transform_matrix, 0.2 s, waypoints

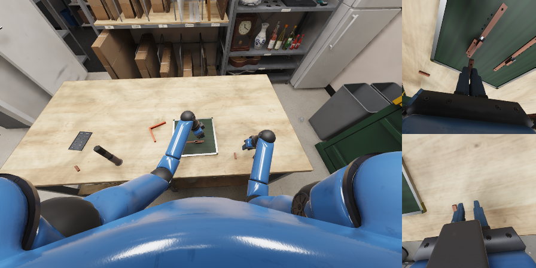R 450 -314 66, 21 12 -97, -4 -99 -13, 24. L 547 -35 91, 8 -34 -94, 94 35 -4, 9. Base. Camera 98 -4 848, 52 -3 -86, -6 -100 0
right matrix: 0.977 -0.042 0.211 0.450 -0.068 -0.991 0.115 -0.314 0.204 -0.127 -0.971 0.066; gripper: 0.024
left matrix: -0.339 0.937 0.079 0.547 0.876 0.345 -0.337 -0.035 -0.343 -0.045 -0.938 0.091; gripper: 0.009
base: 0.000 0.000 0.000

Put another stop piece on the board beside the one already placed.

right matrix: 0.997 -0.045 0.059 0.432 -0.046 -0.999 0.024 -0.344 0.057 -0.027 -0.998 0.051
left matrix: -0.166 0.985 0.046 0.532 0.973 0.171 -0.155 0.005 -0.160 0.020 -0.987 0.070; gripper: 0.000
